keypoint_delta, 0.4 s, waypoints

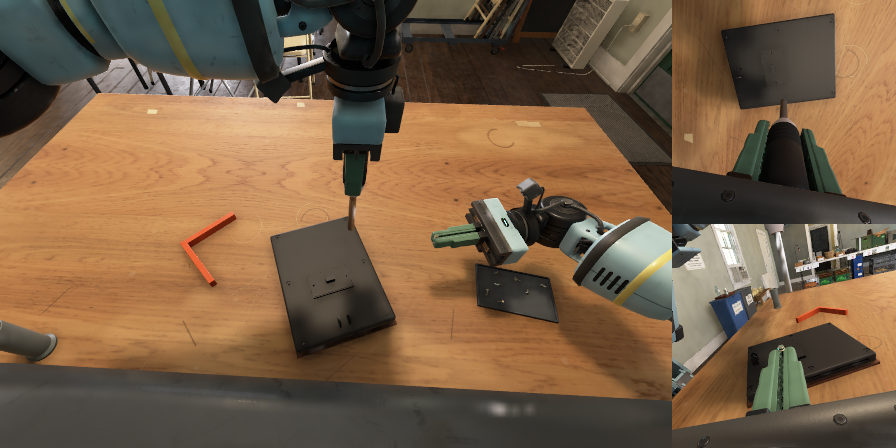R 182 419 272, -99 8 -13, -13 0 99, 2. L 23 266 273, 0 100 0, 5 0 100, 31. Base. Head 3 54. Camera 555, 0 81 59, 100 0 0

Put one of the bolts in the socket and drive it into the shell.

R499500500501500496500500504 L549504502498500471501500531 B500500500
